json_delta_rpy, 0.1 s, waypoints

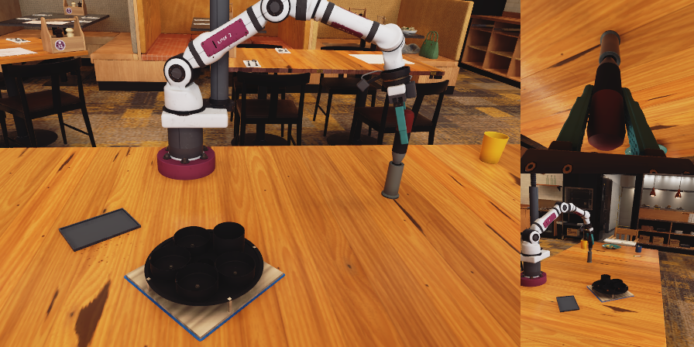R 200 565 175, 16 28 -95, -87 49 0, 37. Camera 1101 59 519, -89 13 -44, 13 99 4

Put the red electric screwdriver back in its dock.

{"arm": {"position": {"x": 0.3, "y": 0.6, "z": -7.7}, "rotation": {"roll": -0.1, "pitch": 0.0, "yaw": 0.2}, "grip": 0.34}}
